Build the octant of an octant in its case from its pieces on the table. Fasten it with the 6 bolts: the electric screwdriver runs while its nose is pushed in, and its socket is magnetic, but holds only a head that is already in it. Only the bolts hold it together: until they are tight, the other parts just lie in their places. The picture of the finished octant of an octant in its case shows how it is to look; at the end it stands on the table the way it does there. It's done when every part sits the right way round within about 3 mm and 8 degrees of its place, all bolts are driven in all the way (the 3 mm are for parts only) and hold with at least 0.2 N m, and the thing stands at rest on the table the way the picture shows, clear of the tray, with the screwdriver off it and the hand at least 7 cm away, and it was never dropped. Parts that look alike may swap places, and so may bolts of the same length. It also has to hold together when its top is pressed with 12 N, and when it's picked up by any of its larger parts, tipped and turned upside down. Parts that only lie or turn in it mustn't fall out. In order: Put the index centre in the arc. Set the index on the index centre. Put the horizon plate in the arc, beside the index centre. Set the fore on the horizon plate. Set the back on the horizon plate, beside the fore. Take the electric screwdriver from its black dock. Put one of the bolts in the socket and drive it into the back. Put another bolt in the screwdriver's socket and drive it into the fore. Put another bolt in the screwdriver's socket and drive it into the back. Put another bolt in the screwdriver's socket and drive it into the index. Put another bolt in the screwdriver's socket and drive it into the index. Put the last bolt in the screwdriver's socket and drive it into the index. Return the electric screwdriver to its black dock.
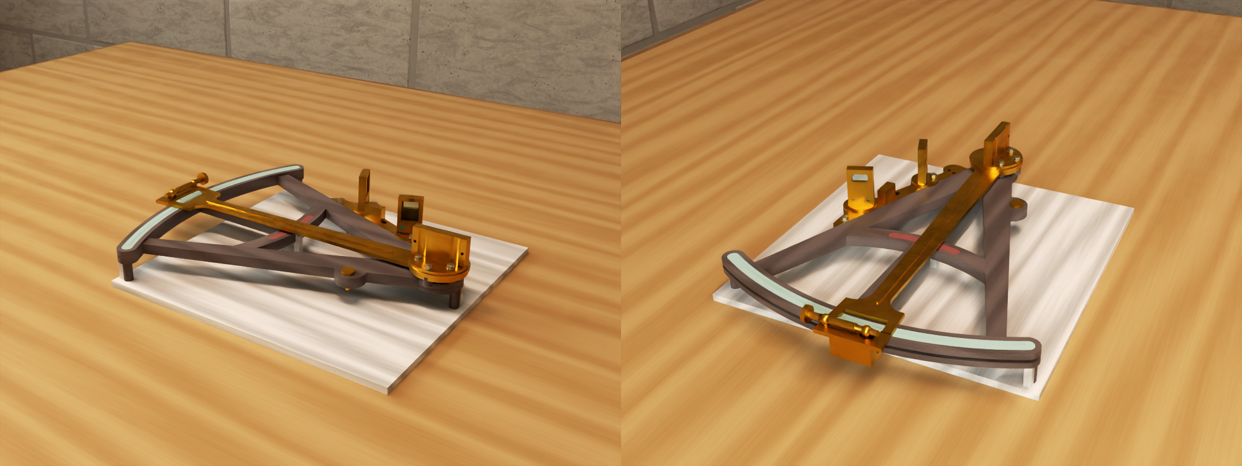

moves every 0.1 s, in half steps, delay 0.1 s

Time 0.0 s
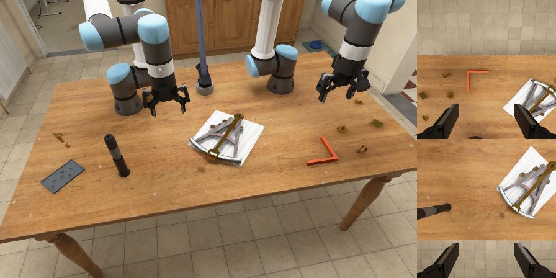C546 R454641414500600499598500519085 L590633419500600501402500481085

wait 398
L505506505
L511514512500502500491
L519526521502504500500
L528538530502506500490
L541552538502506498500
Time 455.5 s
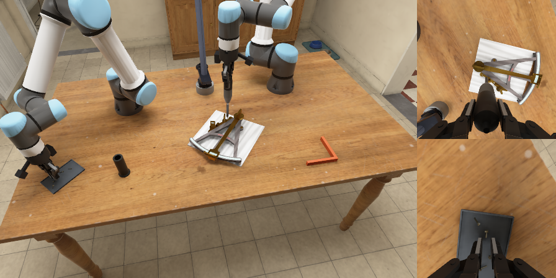C546 R330709400500600501410499544014 L507655479501600500474500403037

hold
hold
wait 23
L498500500
L494504499
L494506499
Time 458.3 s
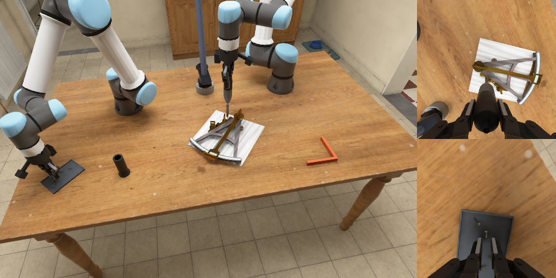C546 R330709400500600501410499544014 L506655479501600500474500403037

hold
hold
hold
hold
hold
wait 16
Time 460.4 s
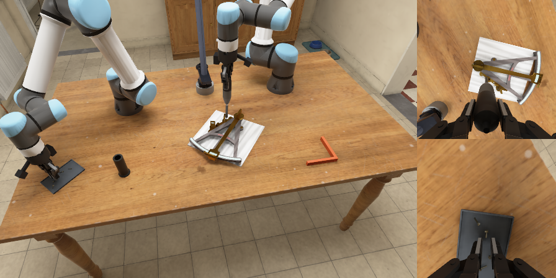C546 R330709400500600501410499544014 L506656479501600500474500403037

hold
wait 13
L498498500
L498500500
L498500500
hold
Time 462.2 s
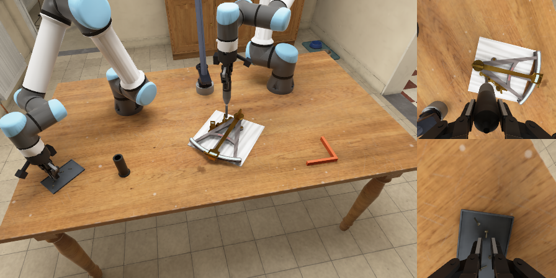C546 R330709400500600501410499544014 L505657479501600500474500403037

hold
hold
hold
hold
hold
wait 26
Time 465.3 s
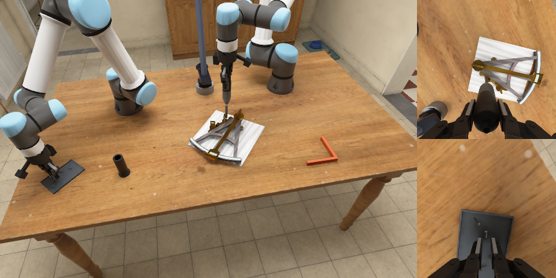C546 R330709400500600501410499544014 L505657479501600500474500403037

hold
hold
hold
hold
hold
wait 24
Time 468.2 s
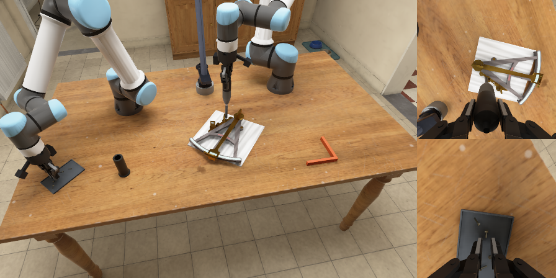C546 R330709400500600501410499544014 L505657479501600500474500403037

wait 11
L500502500
L500506500
L500508500
L500508500
L500506500
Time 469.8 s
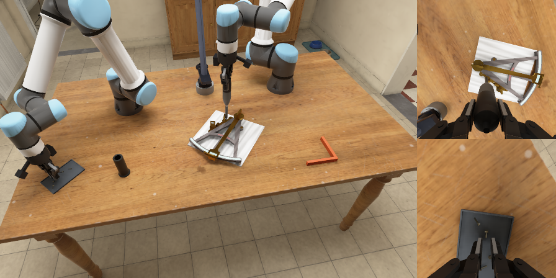C546 R330709400500600501410499544014 L505658479501600500474500403037

L500506500
L500506500
L500506500
L500506500
hold
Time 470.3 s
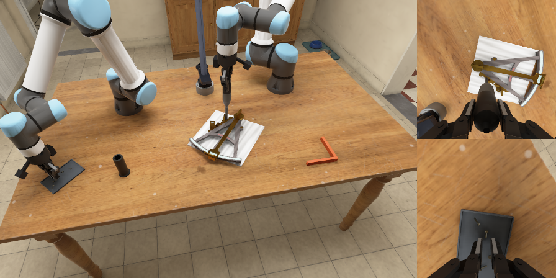C546 R330709400500600501410499544014 L505660479501600500474500403037

hold
L500504500
L500506500
hold
L500506500
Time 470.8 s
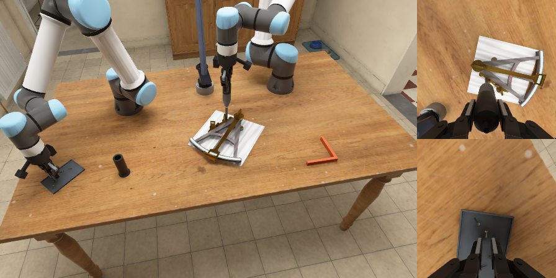C546 R330709400500600501410499544014 L505660479501600500474501403037

R498502500500502500500
R498506498
R499508496
R500508498 L500506500
R500508500
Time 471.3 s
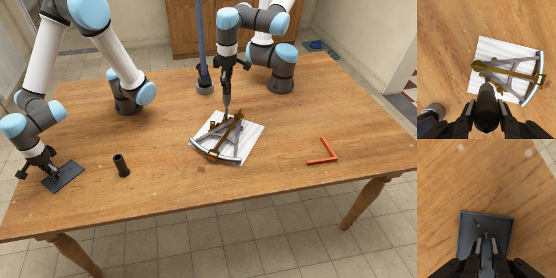C546 R330710400500600501411500545014 L505660479501600500474501403037

R500508500
R500506500
R500506500 L500506500
R500508500
R500508500 L500506500
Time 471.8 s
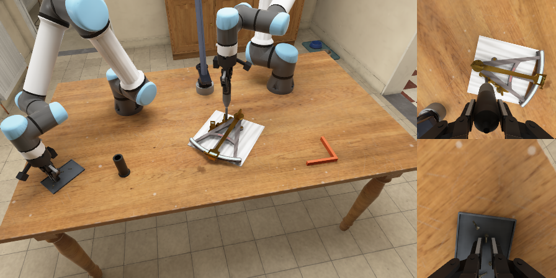C546 R329712400500600501411499545014 L505661479501600500474501403037

R500500500
hold
hold
hold
hold
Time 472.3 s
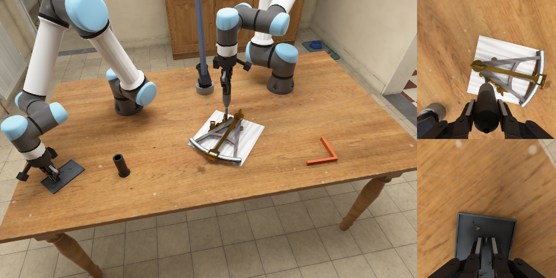C546 R329712400500600501411500545014 L505661479501600500474501403037

R500500500500500500486
L500506500
hold
L500506500
hold
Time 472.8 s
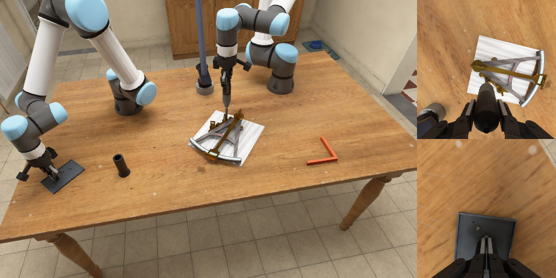C546 R330712400500600501411500545002 L505661479501600500474501403037

L500506500
hold
L500506500
hold
L500506500
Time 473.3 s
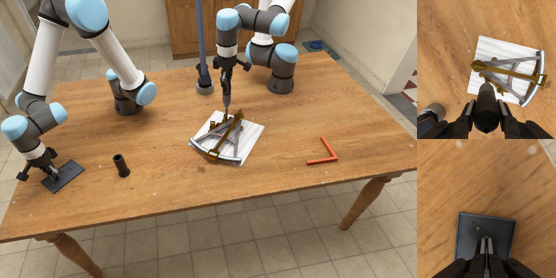C546 R329712400500600501411500545002 L505661479501600500474501403037

L500508500
hold
hold
hold
hold
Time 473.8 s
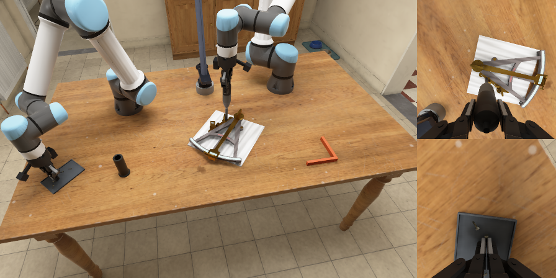C546 R329712400500600501411500545002 L505662479501600500474501403036

hold
hold
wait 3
L500508500
hold
L500506500
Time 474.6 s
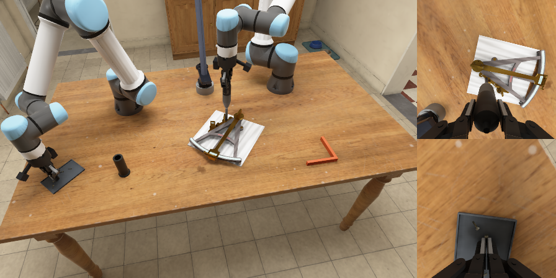C546 R329712400500600501411500545002 L505662479501600500474501403037

hold
hold
hold
hold
hold
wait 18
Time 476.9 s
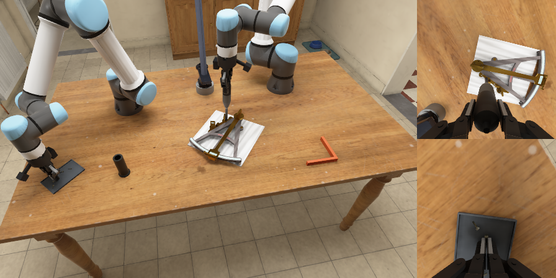C546 R329712400500600501411500545002 L505662479501600500474501403037

hold
hold
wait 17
R500498500
R500494500 L500498502
R502486500500498500500 L502490502
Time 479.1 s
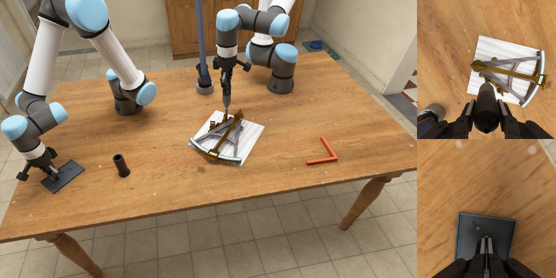C546 R330712400500600501411500545002 L505662479501600500474501403037

R508476501501492496500 L502480502
R518466504503484492500 L500468500
R529454508504474488500 L501454496
R543446512504464482500 L497450492
R556444516507452477500 L488448484
